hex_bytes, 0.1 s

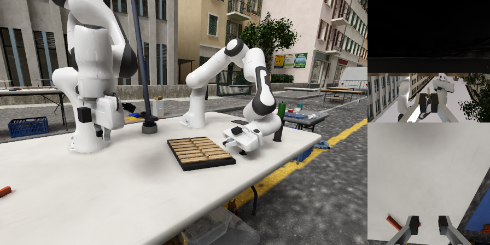R -232 164 487, 0 100 0, 74 0 -67, 30. L 200 292 759, -91 32 -27, 29 0 -96, 6. Camera 355, 0 25 97, 100 -2 0

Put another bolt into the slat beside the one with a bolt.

800800800800800800A0C83F7FC81A800800800EEE
